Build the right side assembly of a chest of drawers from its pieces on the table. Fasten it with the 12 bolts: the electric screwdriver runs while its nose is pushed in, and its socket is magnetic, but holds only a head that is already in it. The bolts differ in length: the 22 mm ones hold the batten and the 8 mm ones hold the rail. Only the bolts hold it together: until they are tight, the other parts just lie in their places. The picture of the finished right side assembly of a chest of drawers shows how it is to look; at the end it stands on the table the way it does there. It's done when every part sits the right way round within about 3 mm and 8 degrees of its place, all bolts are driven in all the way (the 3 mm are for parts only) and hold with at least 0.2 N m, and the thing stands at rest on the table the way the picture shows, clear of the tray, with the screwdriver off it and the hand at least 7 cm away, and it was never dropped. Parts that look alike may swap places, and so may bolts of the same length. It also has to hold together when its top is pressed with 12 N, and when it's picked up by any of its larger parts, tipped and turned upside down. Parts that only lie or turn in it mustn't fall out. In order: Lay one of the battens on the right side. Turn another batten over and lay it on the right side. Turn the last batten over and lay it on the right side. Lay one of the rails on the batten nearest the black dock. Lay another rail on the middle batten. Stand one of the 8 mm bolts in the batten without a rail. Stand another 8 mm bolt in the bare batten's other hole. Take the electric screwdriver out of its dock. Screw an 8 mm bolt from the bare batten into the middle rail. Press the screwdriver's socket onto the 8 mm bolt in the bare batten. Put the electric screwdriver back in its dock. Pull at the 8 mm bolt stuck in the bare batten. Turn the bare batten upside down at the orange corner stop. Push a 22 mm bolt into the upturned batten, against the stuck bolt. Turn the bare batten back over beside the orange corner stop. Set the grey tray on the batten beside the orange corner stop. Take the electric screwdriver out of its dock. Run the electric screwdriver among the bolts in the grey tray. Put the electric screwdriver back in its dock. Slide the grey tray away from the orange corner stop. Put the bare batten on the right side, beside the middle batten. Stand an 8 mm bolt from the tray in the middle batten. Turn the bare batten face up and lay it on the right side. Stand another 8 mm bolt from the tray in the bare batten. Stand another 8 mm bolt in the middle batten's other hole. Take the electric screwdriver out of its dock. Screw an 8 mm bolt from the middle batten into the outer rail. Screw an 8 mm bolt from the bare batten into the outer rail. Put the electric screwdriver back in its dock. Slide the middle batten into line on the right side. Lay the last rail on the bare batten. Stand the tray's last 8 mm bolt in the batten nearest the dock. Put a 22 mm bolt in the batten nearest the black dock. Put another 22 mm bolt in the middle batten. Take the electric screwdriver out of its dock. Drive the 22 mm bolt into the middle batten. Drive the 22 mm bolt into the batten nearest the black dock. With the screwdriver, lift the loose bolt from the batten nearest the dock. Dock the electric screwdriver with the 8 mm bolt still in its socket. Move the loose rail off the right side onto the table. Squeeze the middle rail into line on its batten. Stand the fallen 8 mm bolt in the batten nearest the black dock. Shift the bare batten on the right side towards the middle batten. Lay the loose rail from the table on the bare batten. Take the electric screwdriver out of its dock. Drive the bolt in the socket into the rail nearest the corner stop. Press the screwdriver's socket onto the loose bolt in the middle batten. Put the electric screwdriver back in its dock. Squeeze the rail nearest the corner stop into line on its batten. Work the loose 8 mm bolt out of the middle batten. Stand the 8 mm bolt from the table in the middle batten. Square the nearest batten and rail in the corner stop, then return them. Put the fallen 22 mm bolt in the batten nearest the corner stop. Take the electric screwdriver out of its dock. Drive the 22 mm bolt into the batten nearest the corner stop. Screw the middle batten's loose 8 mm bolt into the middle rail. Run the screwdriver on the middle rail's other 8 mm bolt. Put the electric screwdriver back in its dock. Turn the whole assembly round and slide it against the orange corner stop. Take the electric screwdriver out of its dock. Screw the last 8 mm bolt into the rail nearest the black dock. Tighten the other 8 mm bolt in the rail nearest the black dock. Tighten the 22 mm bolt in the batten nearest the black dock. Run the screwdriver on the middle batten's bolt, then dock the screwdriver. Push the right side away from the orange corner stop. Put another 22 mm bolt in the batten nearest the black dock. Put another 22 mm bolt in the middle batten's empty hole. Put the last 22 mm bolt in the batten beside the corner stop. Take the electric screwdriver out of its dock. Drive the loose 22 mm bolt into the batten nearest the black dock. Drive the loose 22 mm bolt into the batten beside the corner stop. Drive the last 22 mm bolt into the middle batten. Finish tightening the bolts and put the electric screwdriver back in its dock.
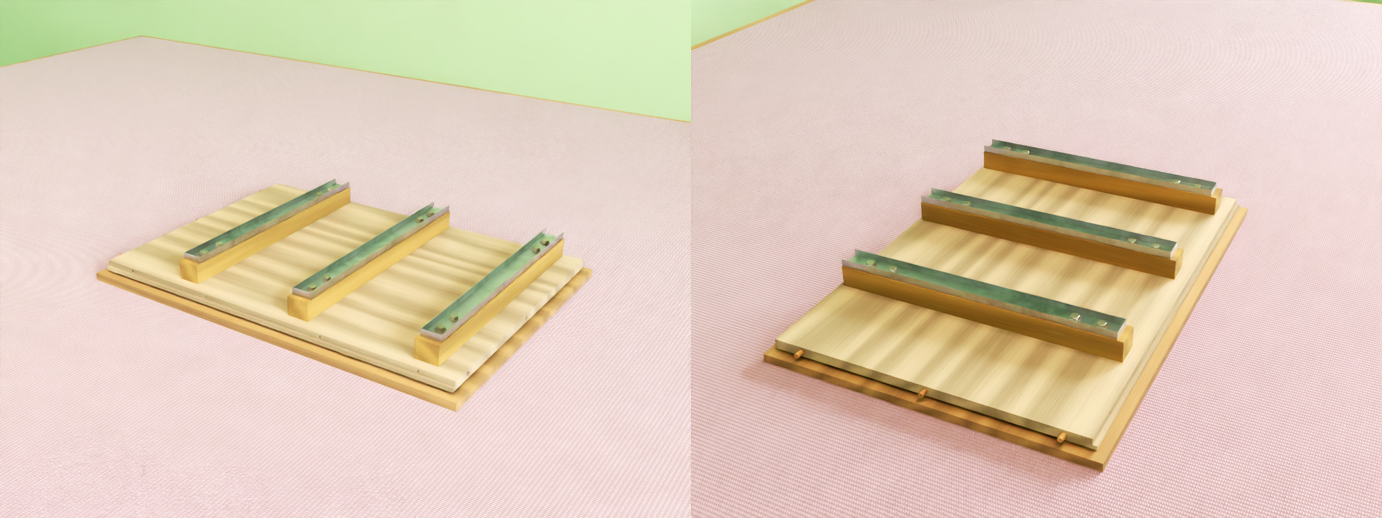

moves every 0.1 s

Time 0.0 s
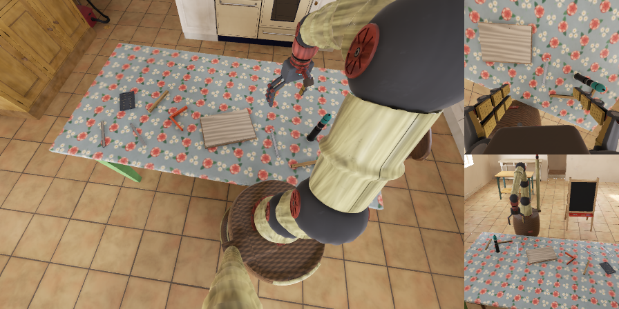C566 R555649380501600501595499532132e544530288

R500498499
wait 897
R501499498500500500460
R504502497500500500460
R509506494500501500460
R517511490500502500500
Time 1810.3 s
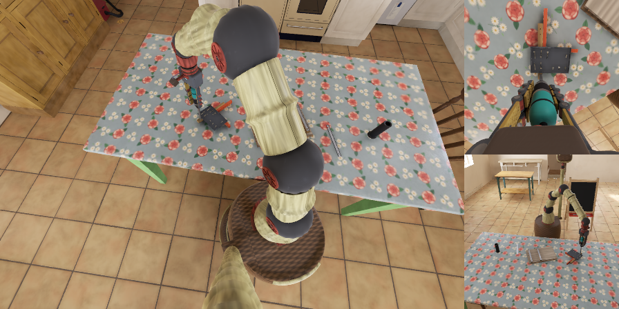C566 R458673395497600496572499431034e507550320

R504497502
hold
hold
hold
hold
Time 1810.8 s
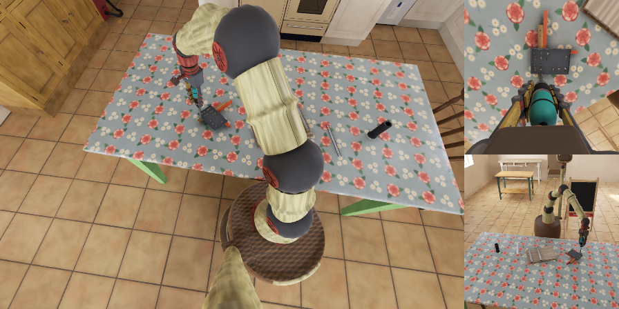C566 R459673395498600496572499431034e507550320

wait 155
R502497499500499500500
R502497499500497500500
R501497499500494500500
R501497499501491500500
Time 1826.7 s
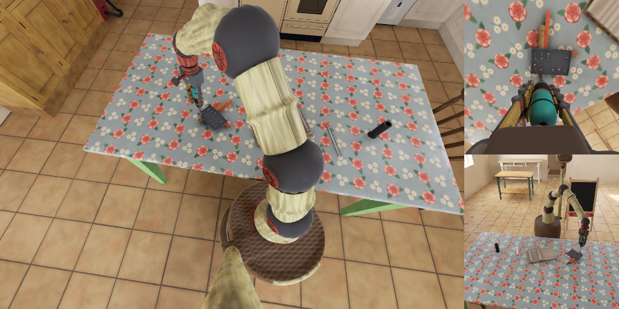C566 R459673395498600496576499436034e507550320

R501497500501487500500
R502497500501485501500
R502497499500484501500
R502497499500483500500
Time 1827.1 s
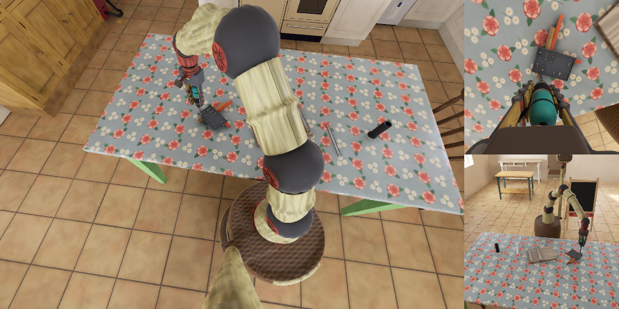C566 R459673395498600496589500454034e507550320

R502497499501484500500
R501498499501487501500
R501497499500490501500
R502497499500493500500
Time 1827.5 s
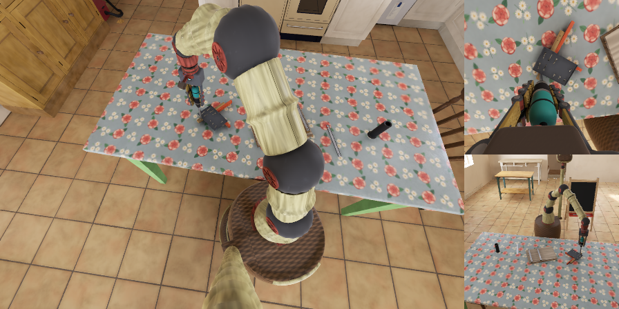C566 R459673396498600497596500471034e507550320

hold
R501497499500499500500
R501497499
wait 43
R501498499
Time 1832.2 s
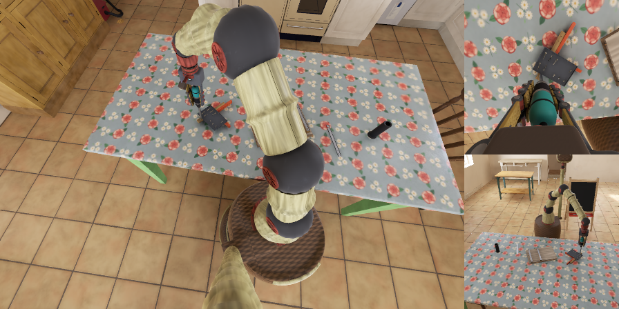C566 R459673396499600497596500473034e507550320

R500498498
R499499497
R498500496
R498501496
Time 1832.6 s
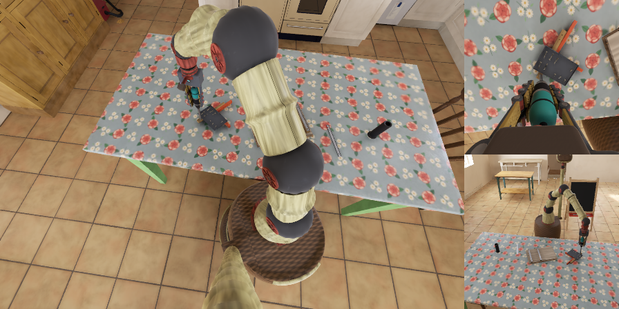C566 R458673395499600497596500473034e507551320

R499501497
R501500499
R501500499
R501497499
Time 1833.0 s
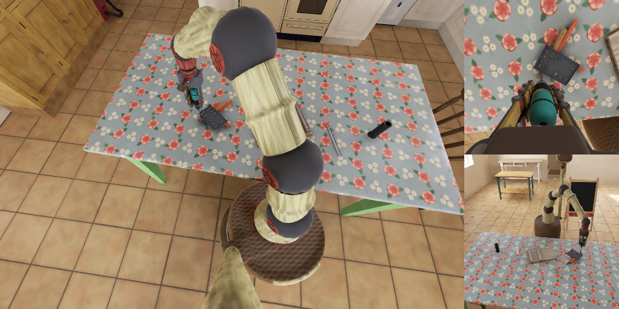C566 R457674394499600497596500473034e506551320

R501497499
hold
hold
hold
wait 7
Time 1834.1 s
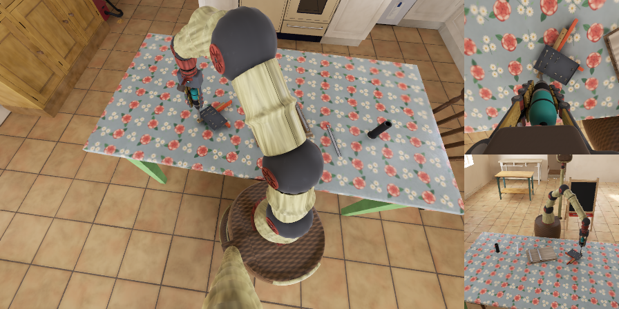C566 R458674394499600496596500473034e506551320

hold
hold
hold
hold
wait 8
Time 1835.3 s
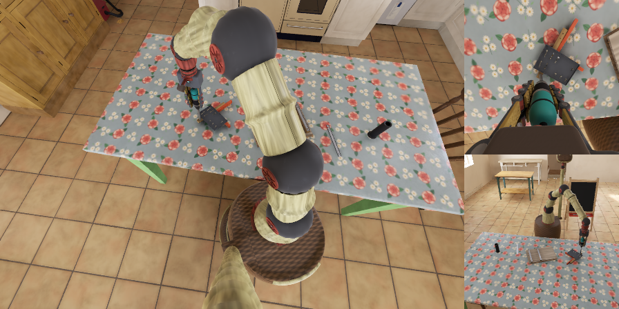C566 R458674394499600497596500473034e506551320

hold
hold
R502496499
R502495499
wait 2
R502497500
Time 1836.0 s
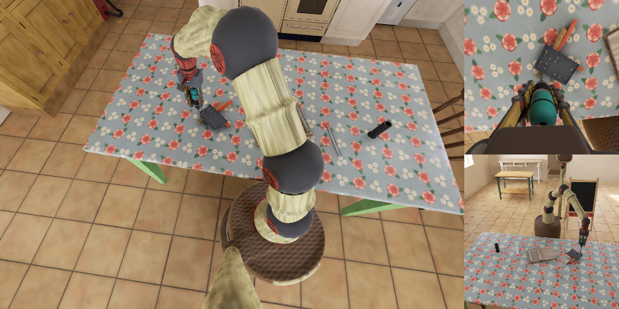C566 R458674394499600497596500473034e507551320

R502498500
hold
R502499500
R502499500
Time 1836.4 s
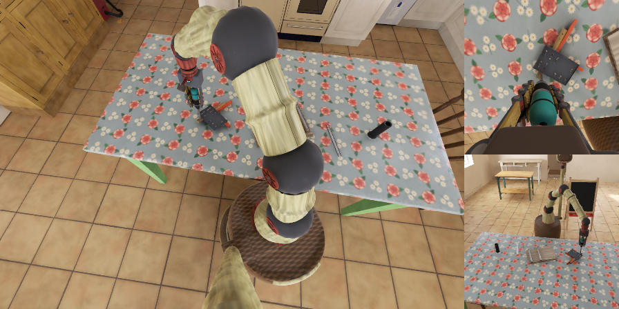C566 R458674394499600497596500473034e507551320

R501500500
R501497499
hold
hold
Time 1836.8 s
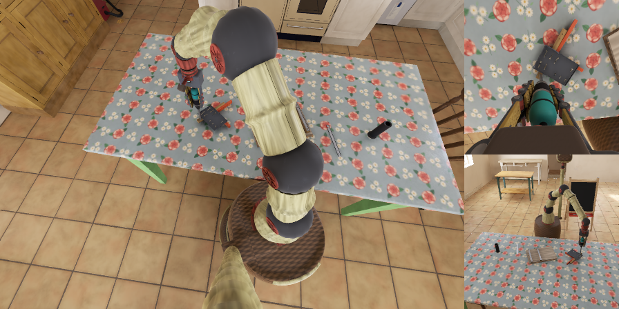C566 R458674394499600496596500473034e507551320

hold
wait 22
R501496500
hold
R501496499
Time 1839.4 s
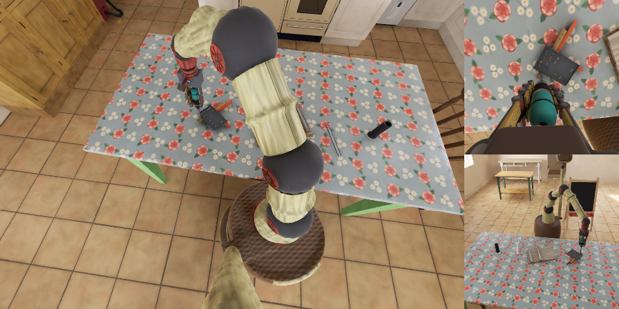C566 R458674395499600497596500473034e507551320

hold
hold
R501498499
hold
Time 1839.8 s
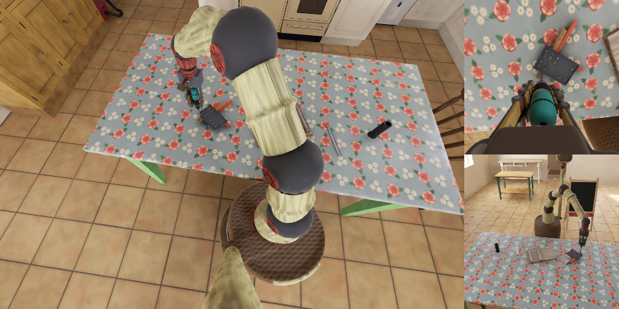C566 R458674394499600496596500473034e507551320

R501499499
R501499499
R501499499
R501497499
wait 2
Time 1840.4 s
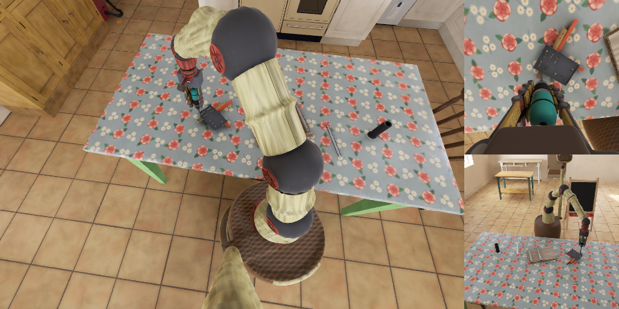C566 R458674394499600497596500473034e506551320

hold
hold
hold
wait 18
R502499499
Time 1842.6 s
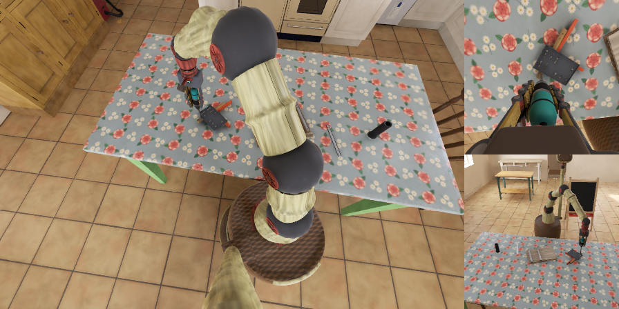C566 R458674394499600497596500473034e506551320

R502501498
R502503498
R501504498
hold
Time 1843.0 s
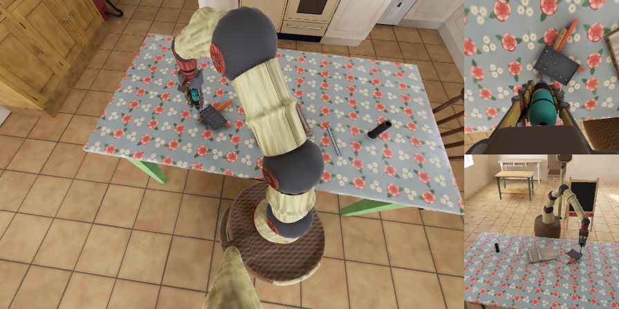C566 R458675394498600497596501473034e506551320

hold
R502502499
R502503498
hold
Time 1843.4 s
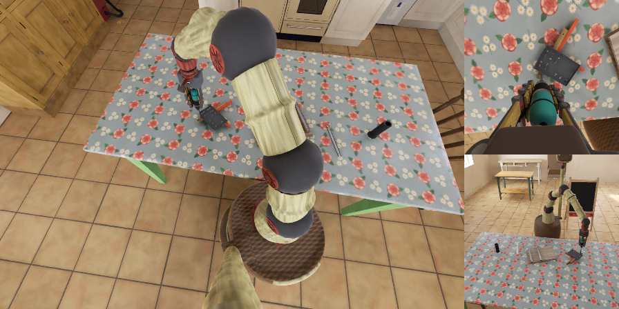C566 R457675394498600497596501473034e506551321

hold
R502502498
hold
hold
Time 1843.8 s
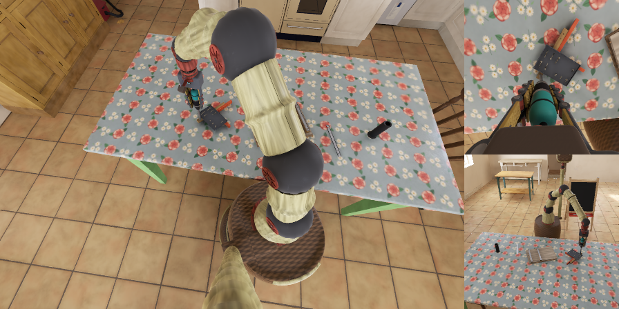C566 R457676394498600497596501473034e506551321

R502502498
R502503498
hold
hold
hold
hold
R502503498
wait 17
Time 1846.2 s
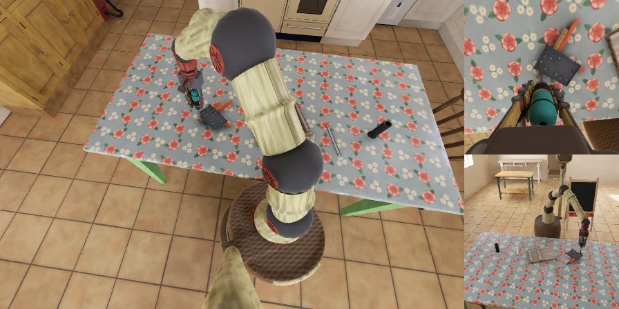C566 R457676395498600497596501473034e506551321

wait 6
R502501498
R502499498
R501498498
R501498498
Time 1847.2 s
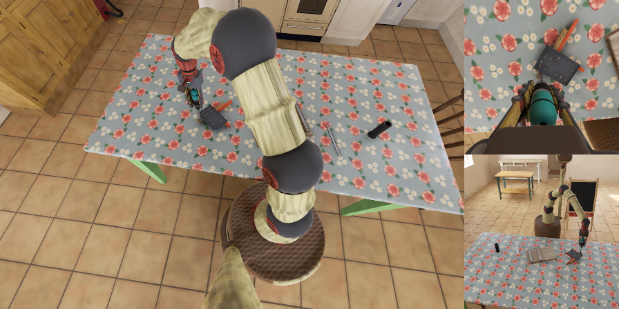C566 R457675394498600497596501473034e506551320

R502497498
R502497499
R502496499
R501495499
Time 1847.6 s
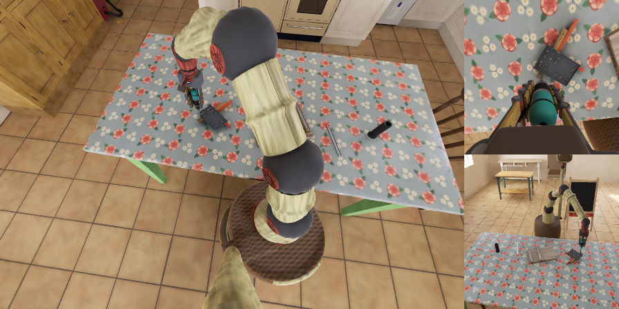C566 R458675394498600497596501473034e507551320

R501493498
R501492498
R502491500
R502492500
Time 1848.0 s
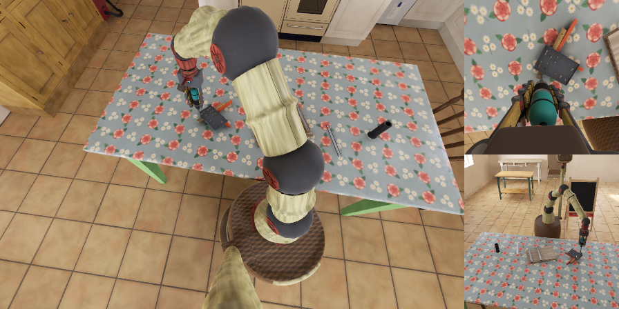C566 R458674394499600496596500473034e507550319

R502493501
R502494503
R502496504
R503499504
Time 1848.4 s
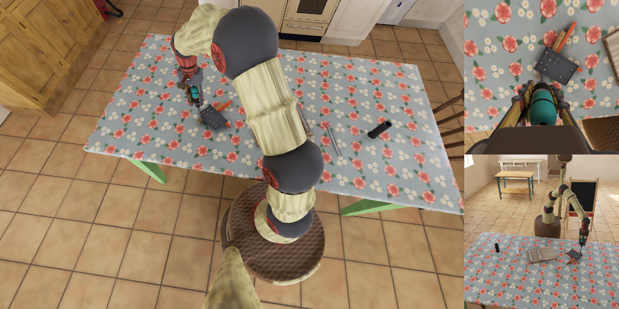C566 R458673396499600496596500473034e507551320

hold
hold
hold
hold
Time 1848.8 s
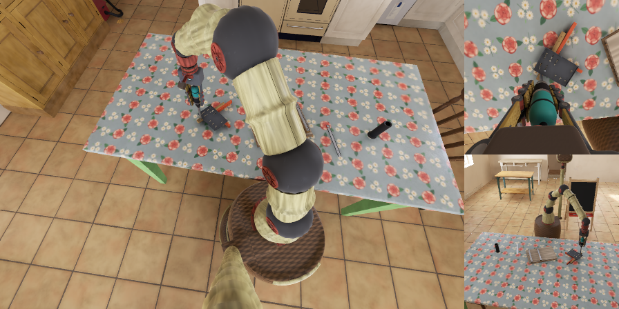C566 R458673396499600497596500473034e507551320

R501497500
hold
hold
hold
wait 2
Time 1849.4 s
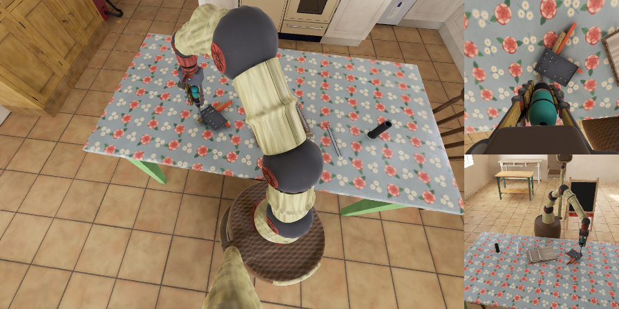C566 R458673396499600497596500473034e507551321

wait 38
R501497499500501500500
R501497499500503500500
R501498499500507500500
R501498499500510500500
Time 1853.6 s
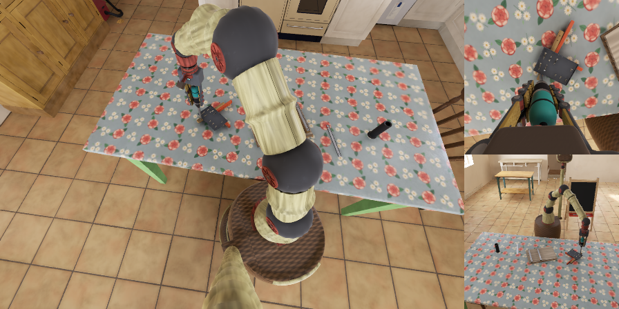C566 R458673396499600496594500466034e507551321

R501497499500513500500
R501497500500515500500
R501497500500517500500
R501497500500517499500
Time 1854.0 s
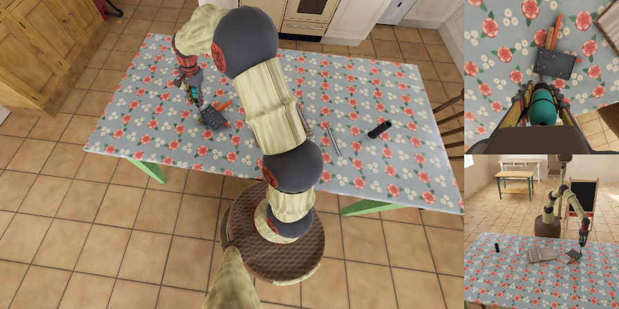C566 R458673396498600496584500445034e507551321

R501497499499515499500
R500497499499512500500
R501497500500509500500
R501497500500506500500
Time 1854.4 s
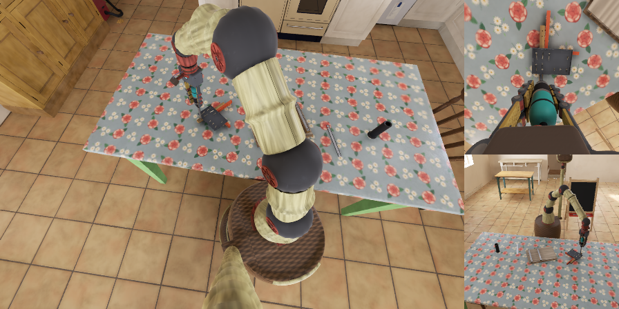C566 R458673396498600496574498432034e507551321

R501497499500503500500
hold
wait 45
R501498498
R500498497
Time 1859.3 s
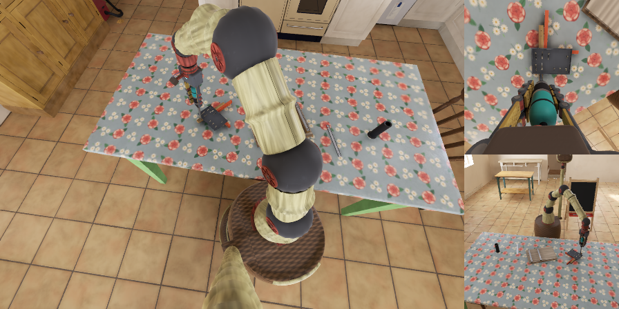C566 R458673396498600496573498431034e507551321

R499499495
R499499495
R500500495
R501501497
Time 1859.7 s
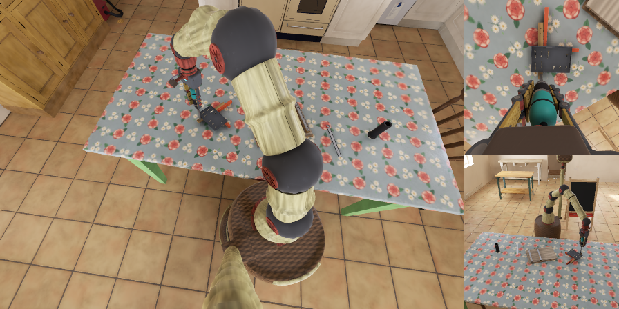C566 R457674394498600496573499431034e506551320

R501501498
R501501498
R501497499
hold
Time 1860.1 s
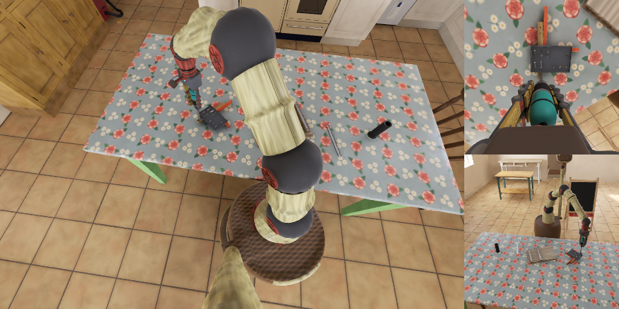C566 R457674394498600496573499431034e506551320

hold
hold
hold
hold
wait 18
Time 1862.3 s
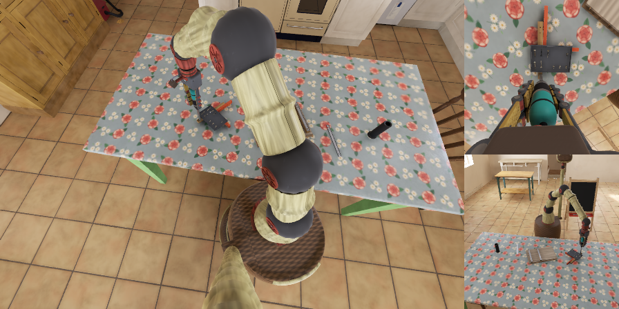C566 R457674394498600496573498431034e506551320

hold
R502497499
R502496499
R502495499
hold
R502497500
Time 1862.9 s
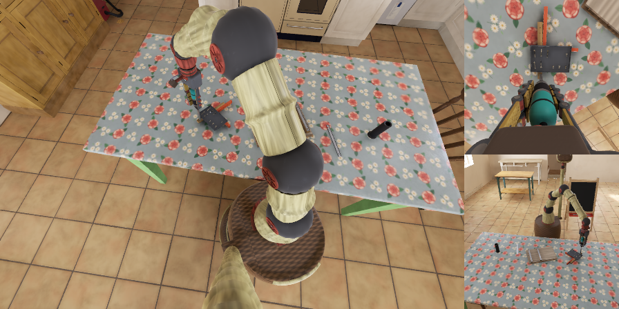C566 R457674394498600496573498431034e506551320

R502498500
hold
R502498499
R502498499
R501499499
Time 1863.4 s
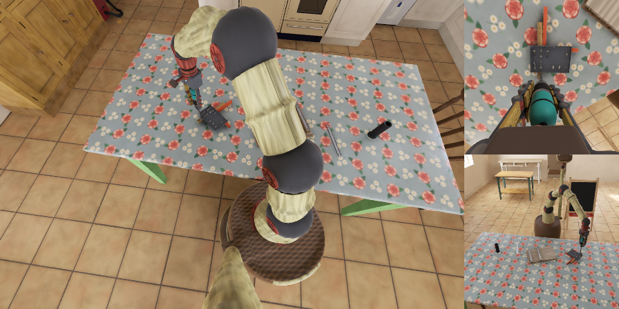C566 R458674394498600496573498431034e507551320

R501500500
hold
R501497499
hold
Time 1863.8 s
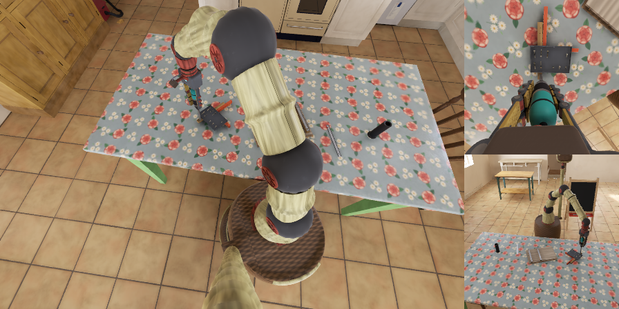C566 R457674394498600496573498431034e506551321

hold
hold
hold
hold
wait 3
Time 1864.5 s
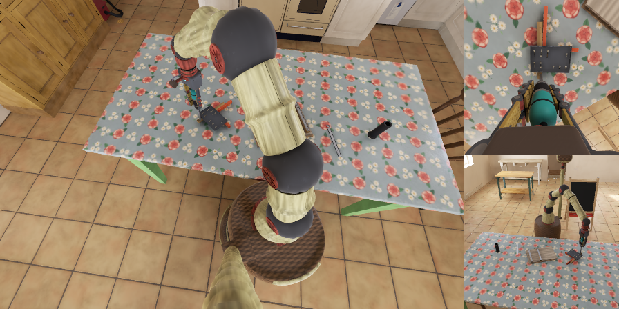C566 R457674394498600496573498431034e506551320

hold
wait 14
R502497500
hold
R501496499
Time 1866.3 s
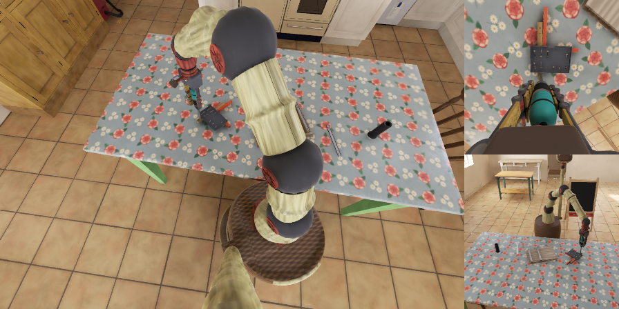C566 R458674394498600496573498431034e506551320

R501496499
hold
R501497500
R501498500
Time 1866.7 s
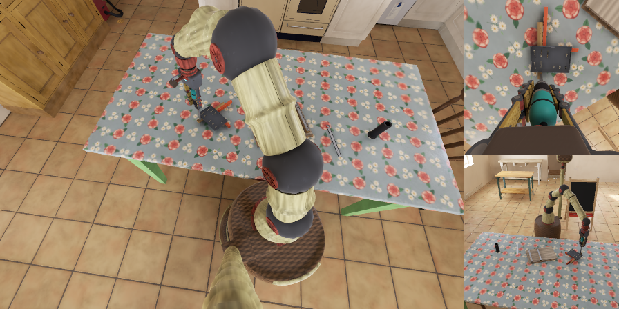C566 R457674394498600496573498431034e506551320

hold
R501499499
R501500499
R501500499
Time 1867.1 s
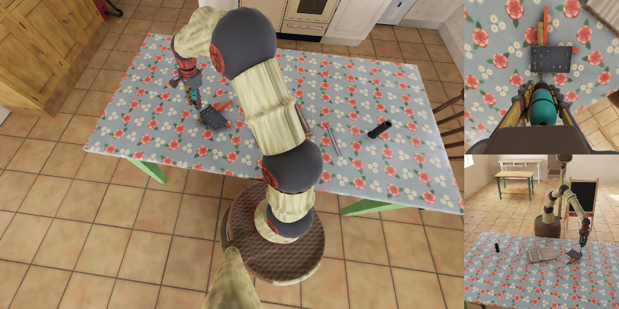C566 R457675394498600496573498431034e506551321

R501497499
hold
hold
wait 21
R502498499
